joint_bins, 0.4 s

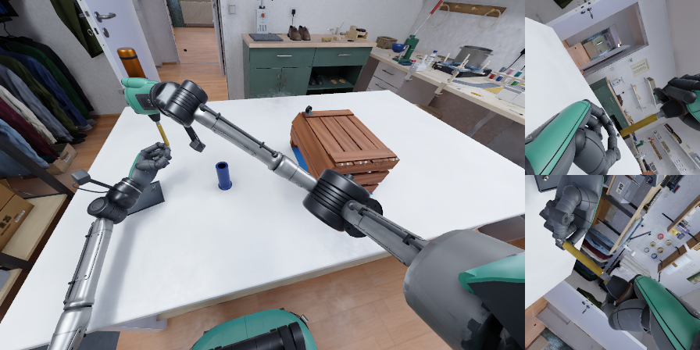R joints 67 3 -51 84 15 -42 -63, 684 136 1036, 99 0 -12, -2 99 -15, 0, tips 34 64 102, 20 39 66, 5 37 66, -9 34 62, -22 32 59. L joints 21 12 -2 86 110 -36 7, 623 133 899, 26 -94 24, -96 -26 4, 0, tips 18 -40 106, 20 -52 108, 6 -45 63, -10 -43 56, -22 -41 51. Torso joints 198. Base. Head -14 37. Camera 163 -20 1243, 65 -19 -74, -23 -97 4

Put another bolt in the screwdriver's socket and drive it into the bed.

128 128 128 128 128 128 128 0 128 128 128 128 128 128 128 128 128 128 128 128 128 128 128 128 127 129 128 129 127 127 0 127 127 127 128 129 128 128 128 128 128 128 128 128 128 128 128 128 128 128 128 128
